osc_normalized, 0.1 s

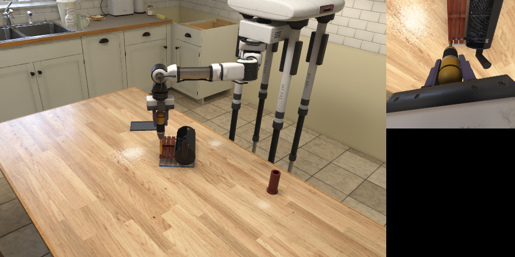R 840 19 216, -1 0 -100, -86 51 0, 36. Base. Camera 1571 998 891, -60 -63 -50, -74 67 4

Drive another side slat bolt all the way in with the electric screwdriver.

[-0.004, -0.004, -0.005, 0.000, 0.000, 0.000, 1.00, 0.000, 0.000, 0.000]
